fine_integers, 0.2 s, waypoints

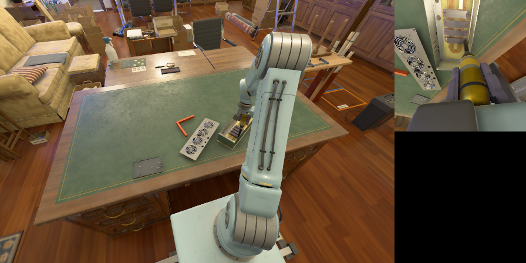R 509 -236 927, -1 0 -100, -63 -78 0, 33. Base. Camera 13 161 1524, 62 -20 -76, -30 -95 0
50857,-23550,92713,-29585,10528,131,3253,0,0,0

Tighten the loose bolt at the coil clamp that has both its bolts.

50977,-23484,92312,-29591,10510,56,3,-1,22,0
